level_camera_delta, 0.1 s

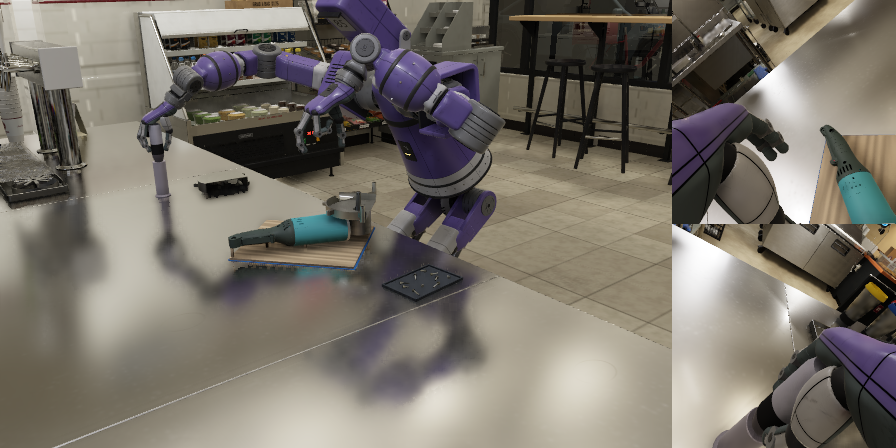R -552 416 1849, -4 100 -1, -97 -4 -22, 34, tips 15 22 125, 24 71 126, 6 71 125, -10 40 66. L -38 312 1373, -1 100 0, 90 0 44, 80, tips 15 1 124, 24 -94 126, 7 -95 125, -10 -40 66. Base. Camera 572, -1 34 94, 100 2 0

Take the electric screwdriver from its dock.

R500501500500500500482t503524493i499483495m500489496r500500497 L500500500500500500499t500500500i500500500m500499500r500500499
